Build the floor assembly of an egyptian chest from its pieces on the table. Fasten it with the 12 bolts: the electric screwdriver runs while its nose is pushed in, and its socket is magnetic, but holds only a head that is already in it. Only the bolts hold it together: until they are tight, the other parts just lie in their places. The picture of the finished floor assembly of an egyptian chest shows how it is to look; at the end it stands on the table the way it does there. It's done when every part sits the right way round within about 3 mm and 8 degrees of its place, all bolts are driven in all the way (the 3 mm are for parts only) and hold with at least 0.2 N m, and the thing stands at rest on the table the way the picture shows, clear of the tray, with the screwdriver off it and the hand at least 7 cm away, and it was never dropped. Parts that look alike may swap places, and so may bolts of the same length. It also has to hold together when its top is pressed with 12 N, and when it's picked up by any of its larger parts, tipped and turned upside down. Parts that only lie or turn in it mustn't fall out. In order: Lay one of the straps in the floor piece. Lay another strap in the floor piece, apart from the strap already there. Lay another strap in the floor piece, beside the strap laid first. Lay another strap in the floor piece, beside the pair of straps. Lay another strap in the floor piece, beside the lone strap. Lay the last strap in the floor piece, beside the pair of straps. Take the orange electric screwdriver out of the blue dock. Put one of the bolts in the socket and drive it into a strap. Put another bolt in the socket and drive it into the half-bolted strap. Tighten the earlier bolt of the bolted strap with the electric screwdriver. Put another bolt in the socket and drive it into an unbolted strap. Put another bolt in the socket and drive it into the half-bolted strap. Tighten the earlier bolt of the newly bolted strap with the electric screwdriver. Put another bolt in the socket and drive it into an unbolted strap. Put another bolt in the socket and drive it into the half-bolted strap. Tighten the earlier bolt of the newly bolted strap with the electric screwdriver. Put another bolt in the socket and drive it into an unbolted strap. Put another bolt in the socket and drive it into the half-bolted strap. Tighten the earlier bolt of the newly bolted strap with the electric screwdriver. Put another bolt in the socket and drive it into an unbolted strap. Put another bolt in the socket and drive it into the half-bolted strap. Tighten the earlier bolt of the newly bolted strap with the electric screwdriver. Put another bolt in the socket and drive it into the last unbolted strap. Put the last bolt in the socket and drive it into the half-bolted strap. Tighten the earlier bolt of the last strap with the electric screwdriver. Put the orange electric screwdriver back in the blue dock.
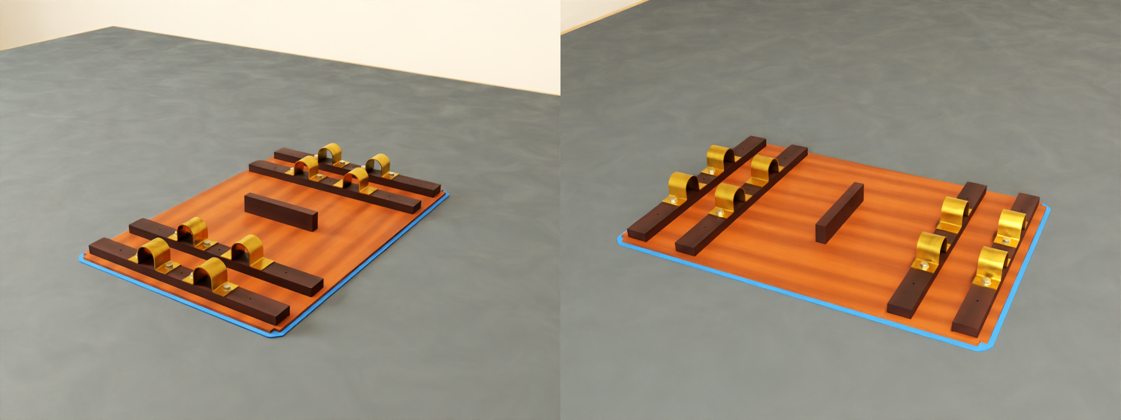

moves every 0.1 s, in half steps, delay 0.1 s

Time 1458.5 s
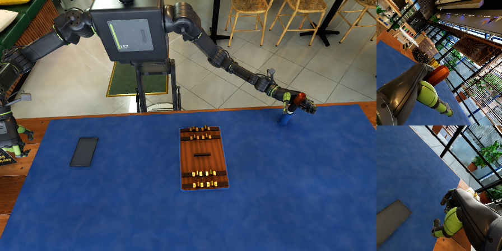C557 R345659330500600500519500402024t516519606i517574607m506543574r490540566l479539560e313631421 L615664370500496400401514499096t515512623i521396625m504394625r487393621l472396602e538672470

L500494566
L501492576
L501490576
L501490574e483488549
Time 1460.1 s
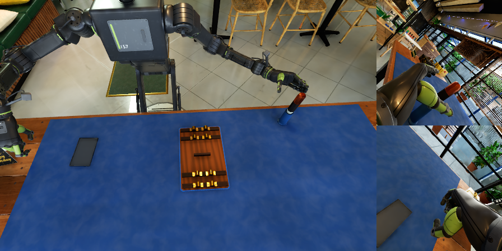C557 R346659330500600500519500402024t516519606i517574607m506543574r490540566l479539560e313631421 L615661397501496400401514499096t515512623i521396625m504394625r487393621l472396602e532667491

hold
hold
hold
hold
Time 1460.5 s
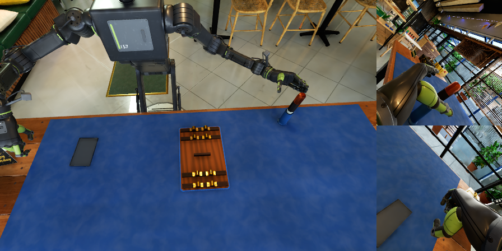C557 R346659330500600500519500402024t516519606i517574607m506543574r490540566l479539560e313631421 L615661397501496400401514499096t515512623i521396625m504394625r487393621l472396602e532667491

done
